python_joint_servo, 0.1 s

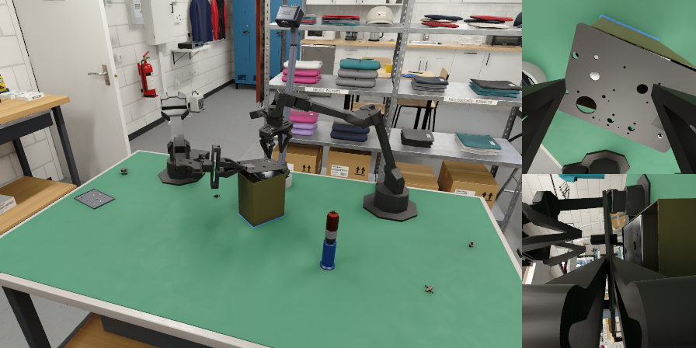R joints 32 24 92 84 86 -28, 336 -63 987, -51 85 -11, 10 -7 -99, 2. L joints 64 25 48 5 104 -47, 257 36 1024, -5 -8 -100, 92 -38 -1, 66. Camera 1341 318 1507, -85 -26 -45, -29 96 0
right.servo_j([0.551, 0.410, 1.604, 1.473, 1.508, -0.488])
right.gripper.move(0.002)
left.servo_j([1.112, 0.431, 0.831, 0.080, 1.823, -0.828])
left.gripper.move(0.066)

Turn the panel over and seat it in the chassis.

right.servo_j([0.551, 0.410, 1.610, 1.476, 1.505, -0.500])
right.gripper.move(0.000)
